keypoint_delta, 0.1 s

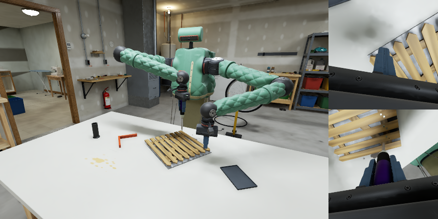R 117 327 1012, 2 100 0, -45 1 89, 29. L 230 468 786, 0 100 0, -96 0 29, 0. Base. Camera 539, 0 31 95, 100 0 0

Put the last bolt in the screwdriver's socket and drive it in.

R483514514495501511504500493 L500500500496500501505500498 B500500500
